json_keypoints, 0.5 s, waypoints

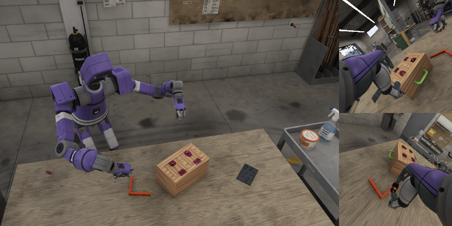R 601 -92 191, -5 1 -100, 19 98 0, 21, tips 17 21 107, 17 71 108, 6 44 67, -10 42 59. L 490 372 296, 31 -14 -94, -85 40 -34, 30, tips 16 -16 107, 16 -78 108, 6 -44 74, -10 -40 66. Base. Camera 1429 -430 1386, -61 47 -64, 59 81 3
{"right": {"points": [607.6, -93.0, 310.5, 597.4, -112.3, 190.7, 605.2, -71.9, 190.6], "thumb": [17.4, 21.3, 106.6], "index": [16.7, 71.2, 107.9], "middle": [6.2, 43.6, 66.6], "ring": [-10.1, 41.8, 59.4]}, "left": {"points": [452.7, 388.6, 408.6, 468.8, 381.7, 287.3, 511.3, 361.9, 304.4], "thumb": [16.0, -15.9, 106.9], "index": [15.9, -77.9, 107.8], "middle": [6.0, -43.7, 74.2], "ring": [-9.8, -40.1, 66.0]}, "base": [0.0, 0.0, 0.000]}

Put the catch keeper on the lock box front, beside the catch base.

{"right": {"points": [607.4, -94.6, 310.5, 597.6, -111.8, 190.7, 604.8, -75.0, 190.7], "thumb": [17.8, 23.1, 105.7], "index": [17.7, 67.8, 106.7], "middle": [6.2, 43.6, 67.0], "ring": [-10.0, 41.9, 59.3]}, "left": {"points": [452.6, 387.0, 409.1, 468.6, 380.4, 287.8, 511.3, 360.6, 304.8], "thumb": [15.2, -15.3, 106.8], "index": [16.0, -78.2, 106.9], "middle": [6.1, -43.7, 73.5], "ring": [-9.8, -40.1, 66.1]}, "base": [9.5, 22.7, 0.058]}
